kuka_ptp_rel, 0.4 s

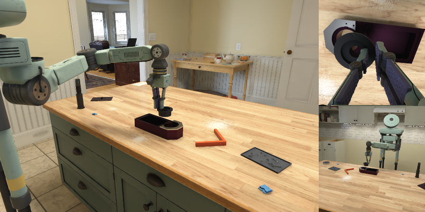R joints -29 100 83 96 79 96 105, 715 -178 897, 0 1 -100, -10 99 1, 12. Torso joints 619. Base. Camera -7 -844 1222, 70 64 -32, 68 -74 -1

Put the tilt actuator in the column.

PTP_REL {A1 3.81, A2 -1.61, A3 2.15, A4 -2.34, A5 1.99, A6 -1.48, A7 3.31}
GRIP(0.0)
